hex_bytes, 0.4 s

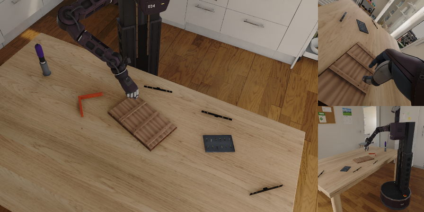R -71 1059 891, 1 100 0, 73 -1 -68, 15, tips 13 20 105, 13 59 106, 5 37 62, -8 34 55, -18 33 50. Base. Camera 1208, 4 79 62, 100 -6 0

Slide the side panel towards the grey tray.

7F87ECAAD800800800CF5800800800800800800800800800800800800800800800800800800
